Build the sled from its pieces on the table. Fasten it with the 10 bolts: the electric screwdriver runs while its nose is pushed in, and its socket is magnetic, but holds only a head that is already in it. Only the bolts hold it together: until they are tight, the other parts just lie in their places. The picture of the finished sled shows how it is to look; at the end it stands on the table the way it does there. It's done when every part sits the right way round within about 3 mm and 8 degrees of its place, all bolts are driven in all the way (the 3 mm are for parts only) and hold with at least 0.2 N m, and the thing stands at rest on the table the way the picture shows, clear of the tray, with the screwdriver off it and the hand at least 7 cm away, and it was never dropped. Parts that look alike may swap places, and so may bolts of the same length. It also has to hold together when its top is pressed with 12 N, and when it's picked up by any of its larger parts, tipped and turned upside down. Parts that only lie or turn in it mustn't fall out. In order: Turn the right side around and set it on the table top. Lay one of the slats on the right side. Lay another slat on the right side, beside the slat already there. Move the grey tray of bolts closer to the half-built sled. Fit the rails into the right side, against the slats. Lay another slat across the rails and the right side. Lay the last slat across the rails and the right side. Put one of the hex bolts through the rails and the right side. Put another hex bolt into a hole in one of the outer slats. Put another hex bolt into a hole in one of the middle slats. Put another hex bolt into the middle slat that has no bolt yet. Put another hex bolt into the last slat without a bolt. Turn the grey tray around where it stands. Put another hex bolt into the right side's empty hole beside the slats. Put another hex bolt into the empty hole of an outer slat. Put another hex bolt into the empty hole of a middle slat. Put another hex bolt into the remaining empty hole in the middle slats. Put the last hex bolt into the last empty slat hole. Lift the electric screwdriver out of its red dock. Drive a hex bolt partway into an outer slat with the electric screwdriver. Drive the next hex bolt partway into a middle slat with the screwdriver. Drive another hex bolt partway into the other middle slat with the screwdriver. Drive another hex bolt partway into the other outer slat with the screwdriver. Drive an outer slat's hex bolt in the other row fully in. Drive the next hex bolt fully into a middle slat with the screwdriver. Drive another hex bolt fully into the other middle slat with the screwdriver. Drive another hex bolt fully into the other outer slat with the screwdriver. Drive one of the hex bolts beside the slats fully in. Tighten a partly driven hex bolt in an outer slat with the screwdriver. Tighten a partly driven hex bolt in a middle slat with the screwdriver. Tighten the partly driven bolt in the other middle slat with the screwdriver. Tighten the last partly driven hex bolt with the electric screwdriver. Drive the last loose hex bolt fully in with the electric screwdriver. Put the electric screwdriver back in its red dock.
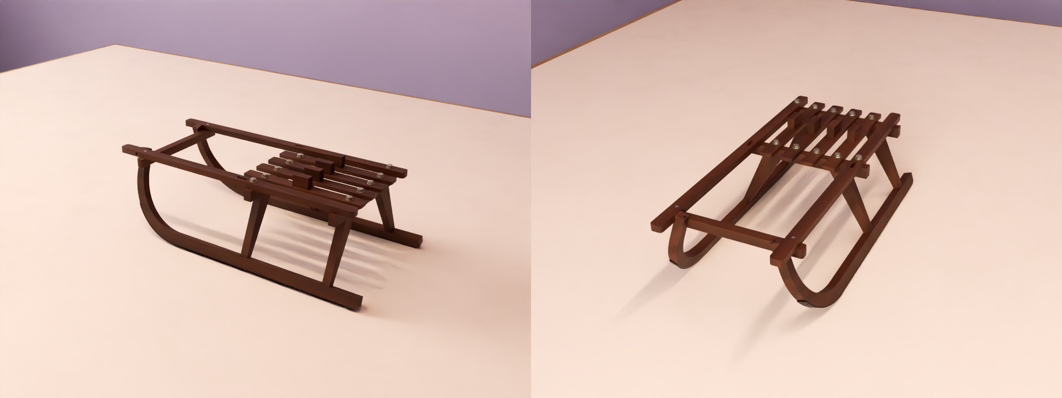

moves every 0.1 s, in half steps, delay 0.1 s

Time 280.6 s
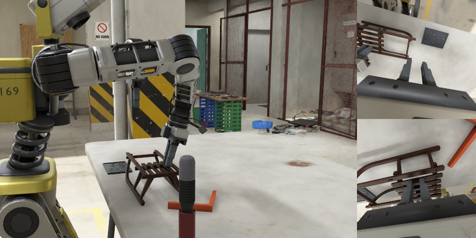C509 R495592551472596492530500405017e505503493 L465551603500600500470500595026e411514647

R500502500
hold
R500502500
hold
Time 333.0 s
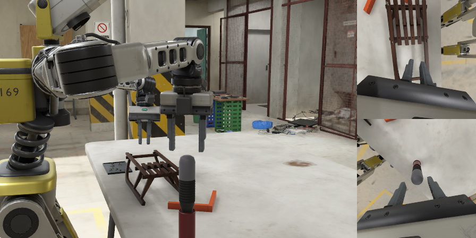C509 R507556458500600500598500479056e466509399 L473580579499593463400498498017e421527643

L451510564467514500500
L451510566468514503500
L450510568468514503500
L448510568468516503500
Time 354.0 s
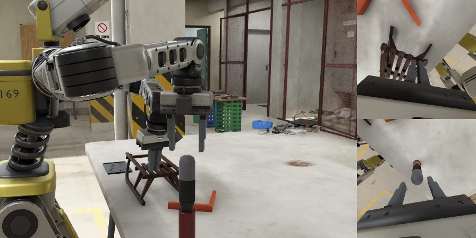C509 R507556458500600500598500479056e466510399 L485590533489597521413501451006e473528591

L500504500498500500500
L500500500500500500500
hold
hold
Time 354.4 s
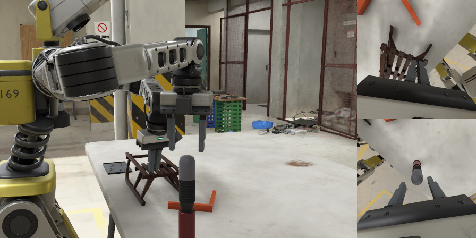C509 R507556458500600500598500479056e466510399 L485590533489597521413501452006e473528591

hold
hold
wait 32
L500500498495498503500
L500498498492496508500
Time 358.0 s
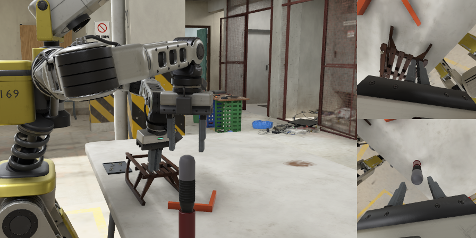C509 R507556458500600500598500479056e466510399 L485590533489597521413500451006e472528591

L500498500494496509500
L500500502
L500502500
L500504500
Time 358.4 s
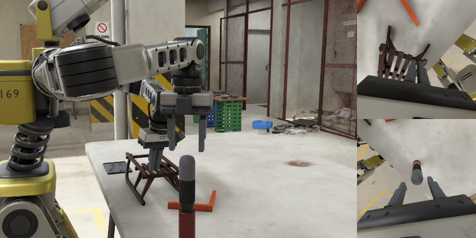C509 R507556458500600500598500479056e466510399 L485590533484597517414494450006e472529592

L500504500
L500500500
hold
hold
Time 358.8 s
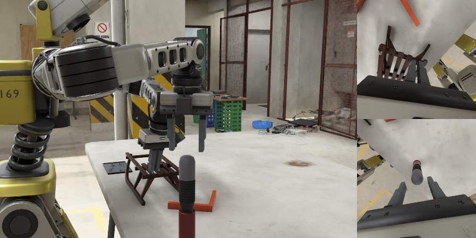C509 R507556458500600500598500479056e466510399 L485591533484597517414494450006e472529592

hold
hold
hold
hold
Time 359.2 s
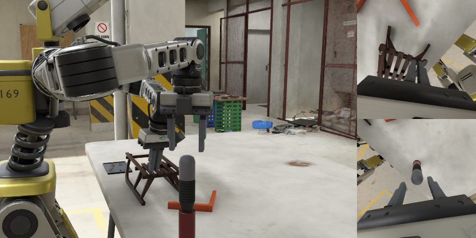C509 R507556458500600500598500479056e466510399 L485591533484597517414495450006e472529592

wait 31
L500500500502500500500
L500498500510500502500
L500498500514502501500
L500500500510502500500
hold
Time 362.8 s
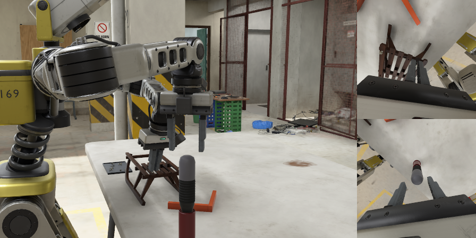C509 R507556458500600500598500479056e466510399 L485590533483596522414497450006e473528589

L500502500
hold
L500504500
L500506500
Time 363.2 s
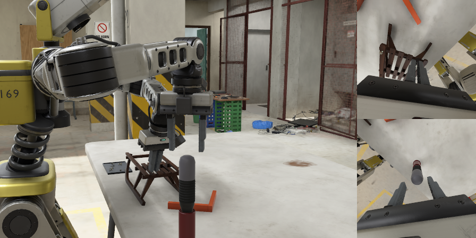C509 R507556458500600500598500479056e466510399 L485591533483596524413497450006e473528588

hold
L500504500
L500504500
L500504502
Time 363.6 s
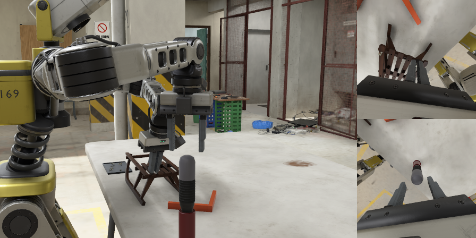C509 R507556458500600500598500479056e466510399 L485592533483596524413497450006e473529588

L500502502498500500500
L500502500
L500502500
L500502500
L500502500
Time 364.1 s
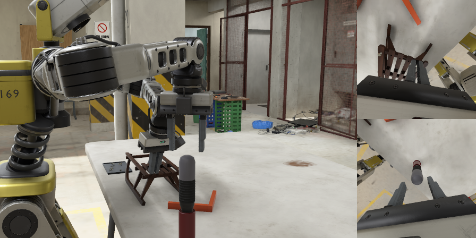C509 R507556458500600500598500479056e466510399 L485592533483596523413497450006e473529589

hold
L500500500
hold
hold
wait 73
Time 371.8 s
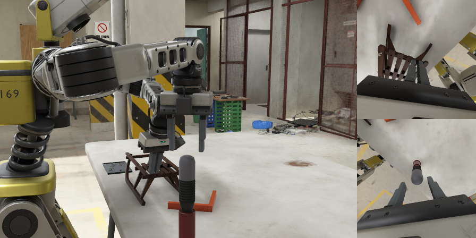C509 R507556458500600500598500479056e466510399 L485592533483596523413497450006e473529588

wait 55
L500500500500500502500
L500500500497498505500
L500500500495496505500
L502502500
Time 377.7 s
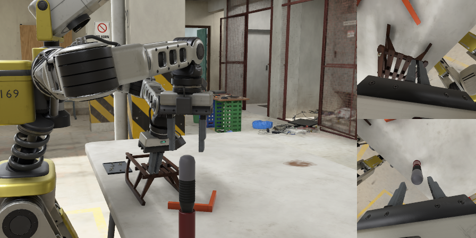C509 R507556458500600500598500479056e466510399 L485592533481596522414495450006e473529589

hold
hold
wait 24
L500502500500500500505
hold
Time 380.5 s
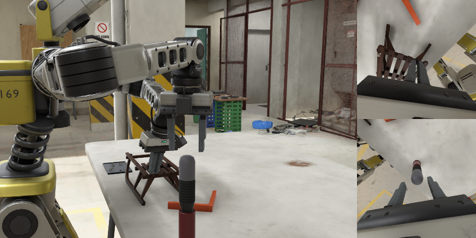C509 R507556458500600500598500479056e466510399 L485592533480596521414493449006e472530589

hold
L500500500
hold
hold
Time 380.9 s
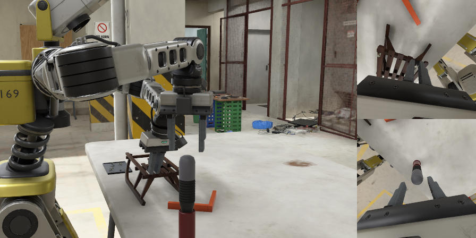C509 R507556458500600500598500479056e466510399 L485593533480596521414493449011e472530589

hold
hold
hold
hold
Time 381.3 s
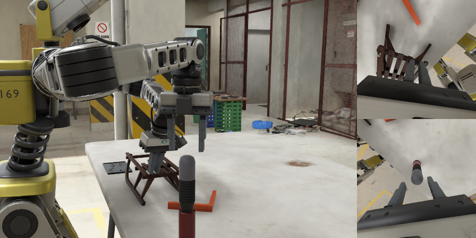C509 R507556458500600500598500479056e466510399 L485592533480596521414493449011e472530589

hold
hold
hold
hold
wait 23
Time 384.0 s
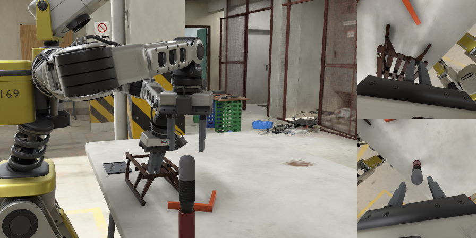C509 R507556458500600500598500479056e466510399 L485592533480596521414493449011e472530589

L500490500
L498474500
L494456507497506497500
L489440518489516493500
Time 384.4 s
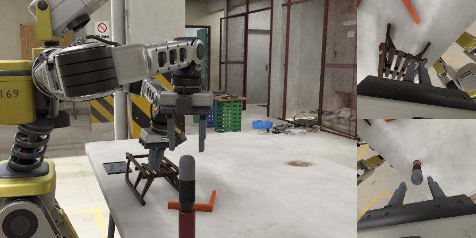C509 R508556458500600500598500479056e466510399 L484589533481596520414494449011e473528590

L481444534483524492500
L473464551482528491500
L469482560479528493500
L467494560479526495500
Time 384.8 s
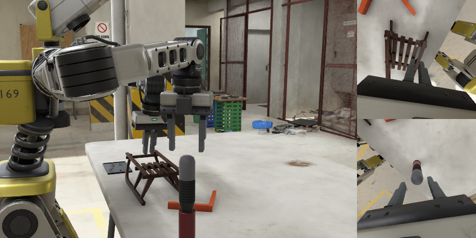C509 R507556458500600500598500479056e466510399 L480578542491599511406495467011e469523603

L468500556479526495500
L470502554479528495500
L470504554480528497500
L471506552480528499506
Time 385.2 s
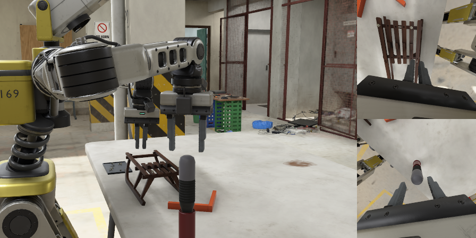C509 R507556458500600500598500479056e466510399 L473578555496600495401495488011e455524624

L473506551478526499500
L473506551477526501500
L471508551479528501500
L473508551479528503500
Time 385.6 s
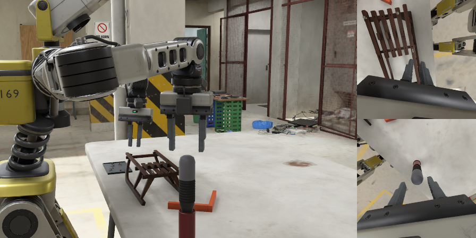C509 R507556458500600500598500479056e466510399 L466580566494598479401496509017e435525638

L473506549478528505500
L473506549478528505500
L473506549478528505500
L473506549480528507500
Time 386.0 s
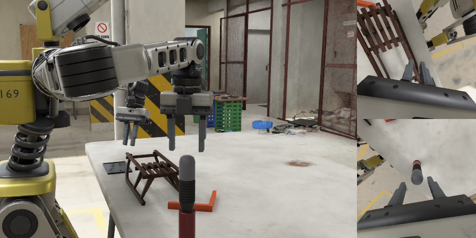C509 R507556458500600500598500479056e466510399 L460581577485593465405497531017e417525645

L473506549480528507500
L475504550479528509500
L475506551481528512500
L474506553481528512500
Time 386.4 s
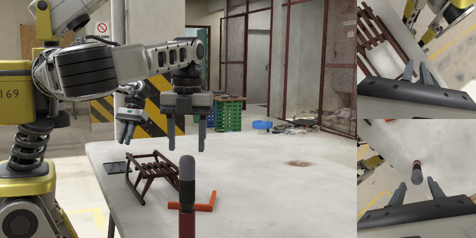C509 R507556458500600500598500479056e466510399 L454582590469584454415498553017e407524646

L474506553483528512500
L475506551483528512500
L475508551482528514500
L472510555484528515500
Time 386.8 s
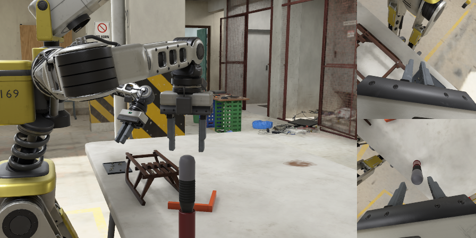C509 R507556458500600500598500479056e466510399 L449583600454574451426499568017e407525646

L472516555486528515500e521506497
L472524555487528517500
L477534550487528517500
L479548542487528517500
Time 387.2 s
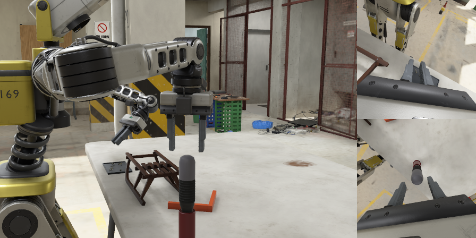C509 R507556458500600500598500479056e466510399 L443588612436562455442499582017e411527645

L486558532489528518500
L491564518492526517500
L496560509495518513500
L499550504498512508500
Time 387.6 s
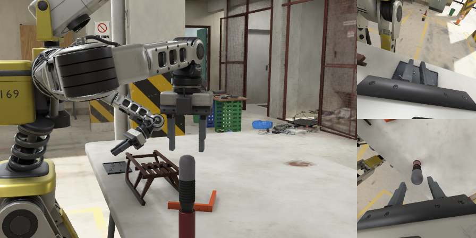C509 R508556458500600500598500479056e466510399 L440602618420548465460500592017e423538640

L500538500
L500528500
L500518500
L500508500
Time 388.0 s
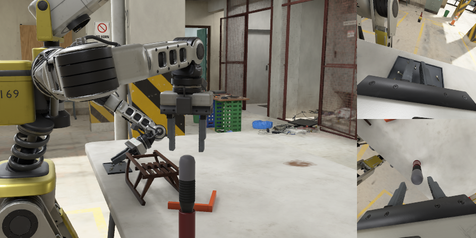C509 R507556458500600500598500479056e466510399 L440608618418547467462500593017e426541638

hold
hold
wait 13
L500502500500502500496
L500506500500504500500
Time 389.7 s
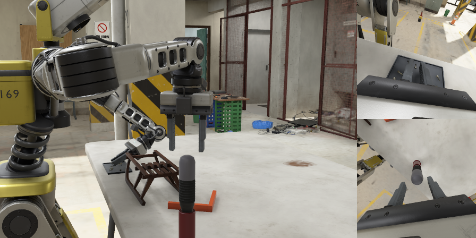C509 R507556458500600500598500479056e466510399 L440609618418547467462500593017e426541638

L500510502500504500500
L498510501
L498510500
L498510500
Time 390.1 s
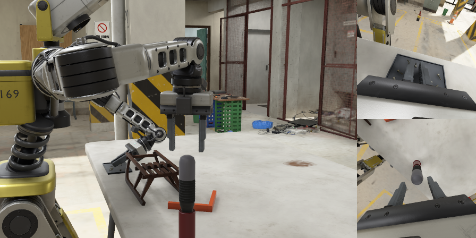C509 R508556458500600500598500479056e466510399 L440610618418547469464500593013e427542637

L496508499500500500503
L496506499
L496504499500500500495
L498504500
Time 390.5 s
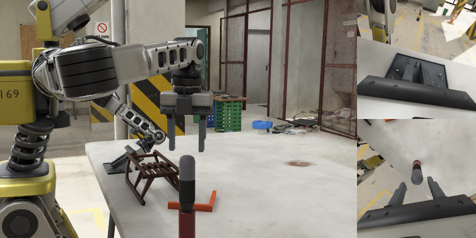C509 R507556458500600500598500479056e466510399 L439612618418547469464500593016e427543637

L498504500
L498504500
L500500500
hold
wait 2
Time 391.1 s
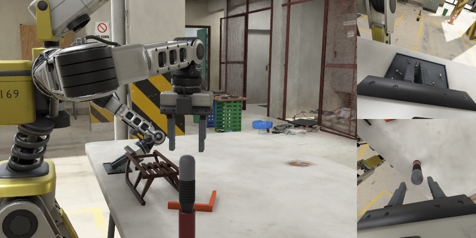C509 R507556458500600500598500479056e466510399 L439613618418547469464500593011e427543636

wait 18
L502500500
L502500500500500500497
hold
L500502500500500500497
hold
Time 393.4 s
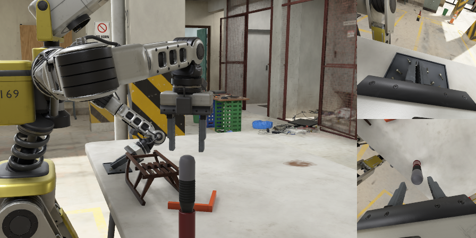C509 R507556458500600500598500479056e466510399 L439613618418547469464500593007e427543636

hold
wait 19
L500500500
L500486500
L500466498501498496500
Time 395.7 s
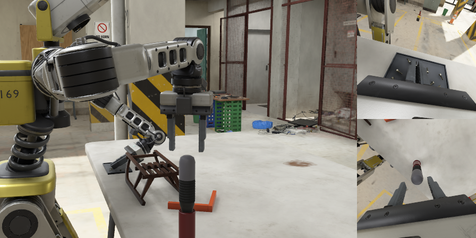C509 R507556458500600500598500479056e466510399 L439612618417547469464500593006e427543636

L501440496502488490500
L504422493506480483500
L508418483509474480500
L515424473511472480500
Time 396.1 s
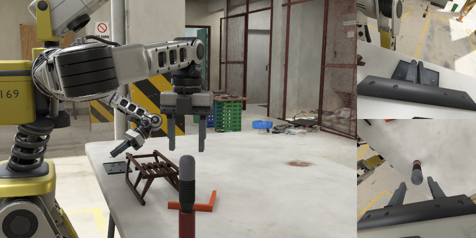C509 R507556458500600500598500479056e466510399 L440598617426556463455500589006e419536642

L522438462513472481500
L526452453513472481500
L530466446513472483500
L533476442515472483500
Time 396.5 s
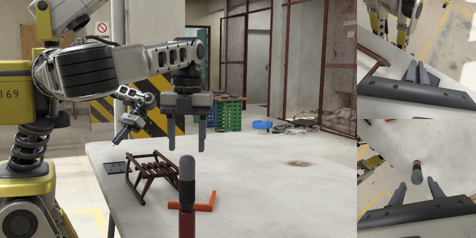C509 R507556458500600500598500479056e466510399 L445586608445571455437500578006e408527646

L535486441516472483500
L536490439516472483500
L533492440518472484500
L533492442518472484500e515492499
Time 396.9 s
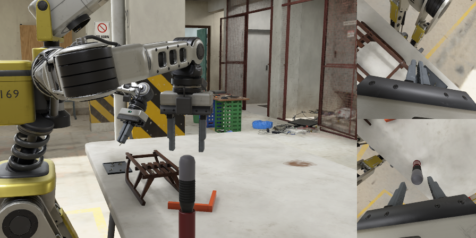C509 R507556458500600500598500479056e466510399 L452582594464582456422500563006e406525646

L535492443520472486500
L534490445520472486500
L534490445521472489500
L534490445521472489500
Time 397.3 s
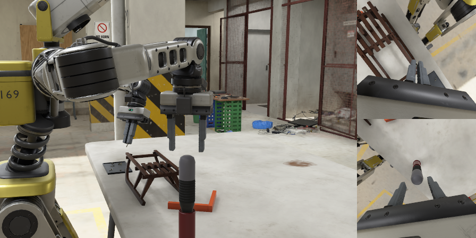C509 R507556458500600500598500479056e466510399 L460581582482592464411500545006e412524646

L534490445523472491500
L532490444523472491500
L532490444522472493500
L534490445524470494500
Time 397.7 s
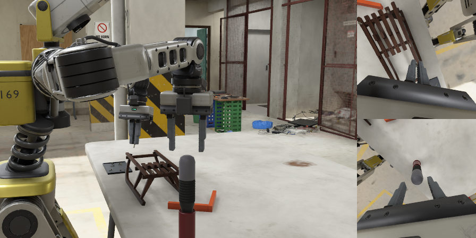C509 R508556458500600500598500479056e466510399 L467578569494597478403500526006e427526642

L536490445524470496500
L537490443523472498500
L537492441525472498500e596482419
L540494440525472500500
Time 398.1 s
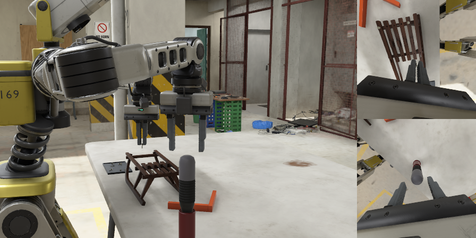C509 R507556458500600500598500479056e466510399 L475576557499600496400500504006e449525629

L541498436524472502500
L542504432524472502500
L540516432522474501500e558486391
L536530439522476503500e544482396
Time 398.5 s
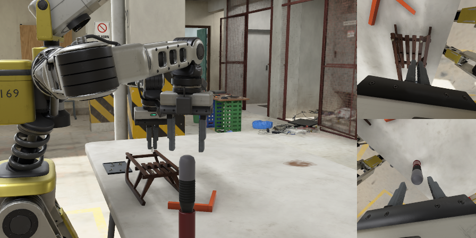C509 R507556458500600500598500479056e466510399 L485576542497599515402499482006e467522607

L527540459517480504500
L515546479512484503500
L506544493506492501500
L502530499
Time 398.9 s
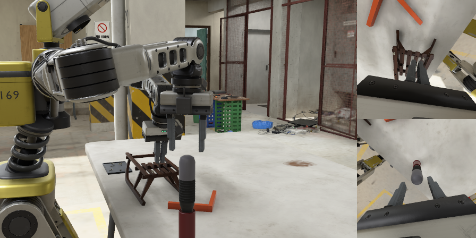C509 R508556458500600500598500479056e467510399 L490586535491596527405500468006e474522589

L500516500
hold
hold
hold
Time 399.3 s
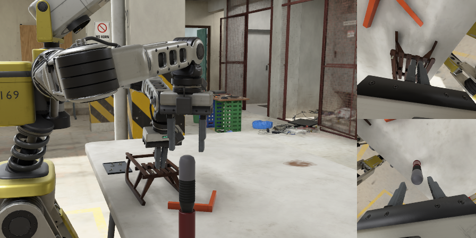C509 R507556458500600500598500479056e466510399 L490589535491596527405500469006e474524588

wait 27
L500502500
L500504500502500500500
L500506500504500501500
L500506500
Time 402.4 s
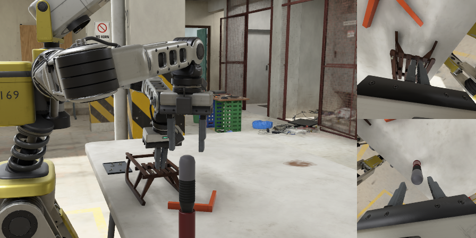C509 R507556458500600500598500479056e466510399 L490589535491596528405500469006e474524588

L500506500
hold
L500504500
hold
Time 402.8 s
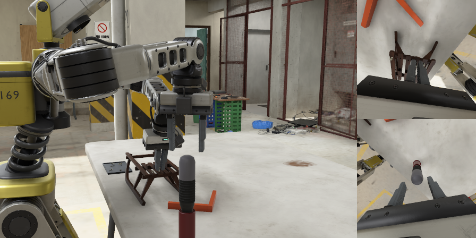C509 R507556458500600500598500479056e466510399 L490590535490595528405500468006e474525587

L500504500
hold
L500504500
L500504500
